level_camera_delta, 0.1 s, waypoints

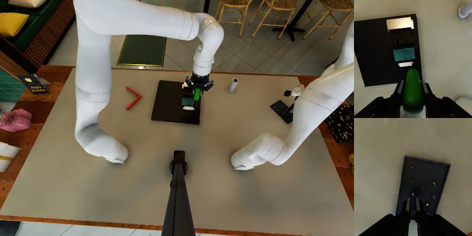R 681 762 426, 0 100 0, 75 0 66, 8. L 107 597 457, 1 100 0, 97 -1 -23, 32. Camera 805, 0 89 45, 100 0 0

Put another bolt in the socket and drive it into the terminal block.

R499514500500500501501 L499517500500500499490
